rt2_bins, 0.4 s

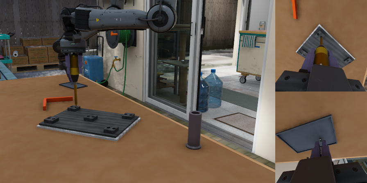R 262 -535 33, -28 -8 -96, 29 -96 -1, 8. L 331 -6 184, 0 2 -100, -98 19 0, 35. Base. Camera 517 1144 400, -36 -90 -26, -93 37 1

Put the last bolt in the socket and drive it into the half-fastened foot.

0 121 126 120 128 128 130 231 128 129 123 128 128 128 185 128 128 128
